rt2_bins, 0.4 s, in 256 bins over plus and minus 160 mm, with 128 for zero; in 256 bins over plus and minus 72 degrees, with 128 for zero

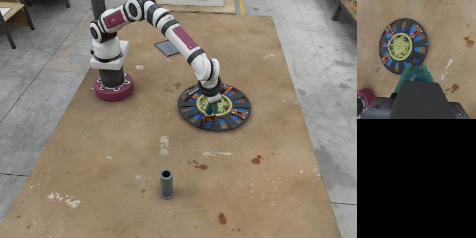R 432 -232 902, 14 42 -90, 38 -86 -34, 28. Camera 385 -996 1563, -7 72 -69, 100 10 0

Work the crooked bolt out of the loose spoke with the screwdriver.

0 128 128 128 128 128 128 255
